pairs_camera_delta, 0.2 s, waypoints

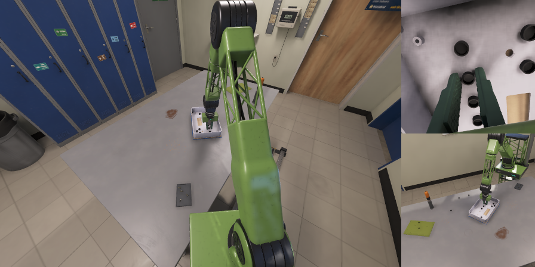R 66 -35 1055, 0 71 70, -99 12 -12, 21. Base. Head -4 46. Camera 745, 0 -70 -72

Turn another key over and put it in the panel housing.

position x=+0 y=-1 z=-1 rotation rx=-0.1 ry=+0.0 rz=+0.0 grip=+1 | base forward=+0 left=+0 turn_left=+0.0
